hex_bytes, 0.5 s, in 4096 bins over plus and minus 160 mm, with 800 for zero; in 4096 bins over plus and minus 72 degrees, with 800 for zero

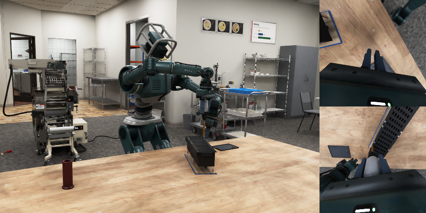R 253 240 1555, -1 100 0, -71 0 -71, 35. L 295 426 1717, -20 98 7, 35 1 93, 11. Base. Camera 502, 0 14 99, 100 -2 0

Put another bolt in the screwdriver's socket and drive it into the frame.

800800800800800800FFF6708DB83E74971DD83E6B800800800
